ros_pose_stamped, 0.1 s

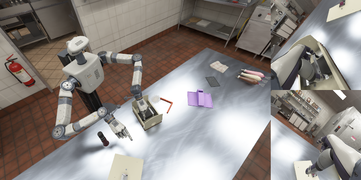R 658 -298 226, 55 -15 -82, 79 -21 57, 66, tips 15 -8 124, 15 102 125, 6 43 74, -10 40 66, -22 39 60. L 623 -29 102, 2 2 -100, -84 54 0, 50, tips 16 -2 124, 15 -90 126, 6 -45 63, -10 -43 56, -22 -42 51. Base. Camera 926 -538 1075, -37 55 -75, 86 50 -7
right_pose: {position: {x: 0.6581, y: -0.2981, z: 0.2262}, orientation: {x: 0.757, y: 0.580, z: 0.181, w: 0.238}}
right_gripper: {position: 0.0659}
right_thumb: {thumb_x: 0.0153, thumb_y: -0.0083, thumb_z: 0.1240}
right_index: {index_x: 0.0154, index_y: 0.1021, index_z: 0.1249}
right_middle: {middle_x: 0.0060, middle_y: 0.0432, middle_z: 0.0739}
right_ring: {ring_x: -0.0097, ring_y: 0.0399, ring_z: 0.0659}
right_little: {little_x: -0.0216, little_y: 0.0388, little_z: 0.0599}
left_pose: {position: {x: 0.6229, y: -0.0292, z: 0.1022}, orientation: {x: -0.479, y: 0.878, z: 0.006, w: 0.014}}
left_gripper: {position: 0.0504}
left_thumb: {thumb_x: 0.0155, thumb_y: -0.0022, thumb_z: 0.1244}
left_index: {index_x: 0.0153, index_y: -0.0904, index_z: 0.1256}
left_middle: {middle_x: 0.0063, middle_y: -0.0450, middle_z: 0.0626}
left_ring: {ring_x: -0.0097, ring_y: -0.0431, ring_z: 0.0558}
left_little: {little_x: -0.0217, little_y: -0.0420, little_z: 0.0506}
base: {forward: 0.0000, left: 0.0000, turn_left: 0.000}

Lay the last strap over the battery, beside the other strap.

right_pose: {position: {x: 0.6580, y: -0.2980, z: 0.2263}, orientation: {x: 0.757, y: 0.580, z: 0.181, w: 0.238}}
right_gripper: {position: 0.0662}
right_thumb: {thumb_x: 0.0153, thumb_y: -0.0084, thumb_z: 0.1239}
right_index: {index_x: 0.0154, index_y: 0.1022, index_z: 0.1253}
right_middle: {middle_x: 0.0060, middle_y: 0.0432, middle_z: 0.0733}
right_little: {little_x: -0.0215, little_y: 0.0388, little_z: 0.0599}
left_pose: {position: {x: 0.6235, y: -0.0283, z: 0.0932}, orientation: {x: -0.479, y: 0.877, z: 0.006, w: 0.014}}
left_gripper: {position: 0.0350}
left_thumb: {thumb_x: 0.0153, thumb_y: -0.0133, thumb_z: 0.1250}
left_index: {index_x: 0.0156, index_y: -0.0806, index_z: 0.1260}
left_middle: {middle_x: 0.0063, middle_y: -0.0448, middle_z: 0.0633}
left_ring: {ring_x: -0.0098, ring_y: -0.0433, ring_z: 0.0557}
left_little: {little_x: -0.0213, little_y: -0.0418, little_z: 0.0508}
